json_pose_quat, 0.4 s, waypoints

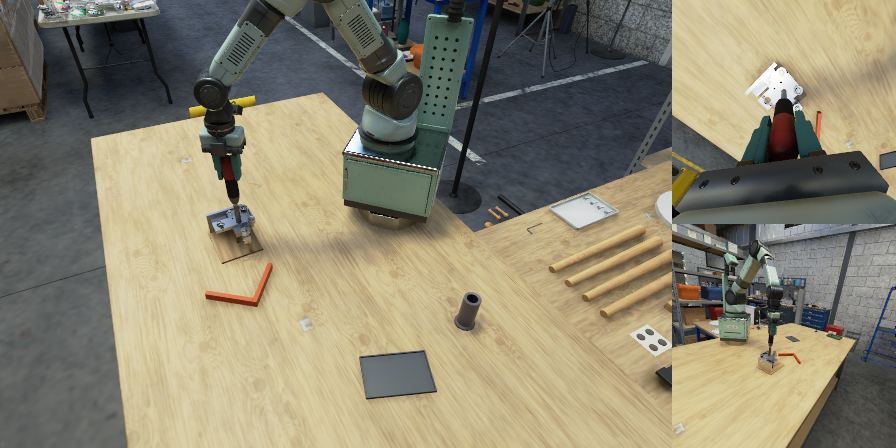R 273 -367 227, 0 1 -100, -26 96 1, 32. Camera 1030 166 841, -71 -24 -66, -32 95 1
{"arm": {"position": [0.273, -0.367, 0.227], "rotation": [0.000, -0.132, 0.991, 0.003], "gripper": 0.032}}

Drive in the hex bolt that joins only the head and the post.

{"arm": {"position": [0.273, -0.366, 0.221], "rotation": [0.001, -0.132, 0.991, 0.001], "gripper": 0.000}}
